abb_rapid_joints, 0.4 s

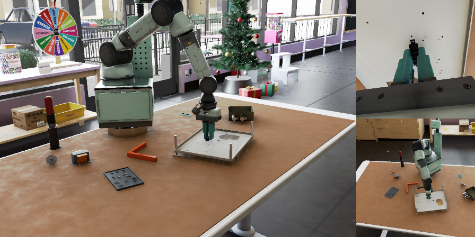R joints -45 55 15 106 -32 22 -65, 251 363 52, 0 2 -100, -51 -86 -1, 13. Camera 1654 177 572, -95 4 -30, 5 100 -2
MoveAbsJ [-45.4,54.9,15.1,106.1,-31.8,22.5,-64.9], vmax, fine, tool0;
g_MoveTo 13.0;

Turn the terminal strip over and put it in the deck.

MoveAbsJ [-45.6,56.7,14.7,105.0,-32.7,22.0,-65.6], vmax, fine, tool0;
g_MoveTo 0.1;
